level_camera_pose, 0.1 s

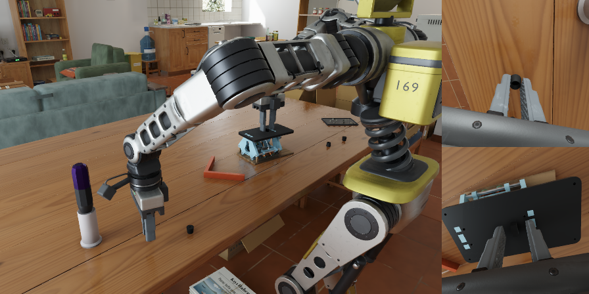R 173 412 1189, 0 100 1, 84 -1 54, 30. L -156 475 641, -1 100 0, -43 0 90, 16. Base. Camera 520, 0 38 92, 100 -1 0
R543603547500600501584499554030 L461619410499600500457500590016 B500500500

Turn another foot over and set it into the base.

R546599548500600501585499552036 L465615420499600500457500590011
